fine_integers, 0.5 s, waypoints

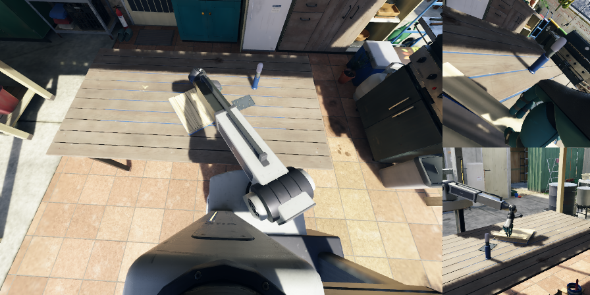R 730 243 68, 0 1 -100, 47 -89 0, 22, tips 15 29 121, 23 65 122, 7 68 122, -8 29 64, -16 31 57. Base. Camera 10 174 884, 36 1 -93, 3 -100 0
73018,24273,6828,-30450,-7515,-43,2240,1522,2905,12093,2292,6520,12237,660,6770,12192,-785,2905,6360,-1641,3130,5663,0,0,0

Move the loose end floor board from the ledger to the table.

60797,37741,5660,-30300,-8053,-42,865,1624,3600,11892,2304,6321,12226,615,6449,12084,-794,2918,6299,-1611,3132,5718,1,8,2
